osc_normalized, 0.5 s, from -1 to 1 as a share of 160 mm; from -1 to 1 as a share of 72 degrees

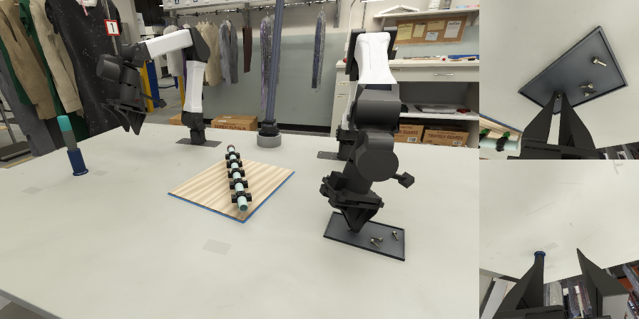R 312 -402 127, 40 -12 -91, 31 95 0, 61. L 471 322 16, 13 -22 -97, 87 50 0, 13. Camera 971 268 381, -84 -35 -41, -37 93 -4

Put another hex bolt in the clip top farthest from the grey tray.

[0.000, 0.000, 0.000, 0.000, 0.000, 0.000, -0.64, -0.014, -0.001, 0.046, -0.001, 0.012, 0.003, 0.65]
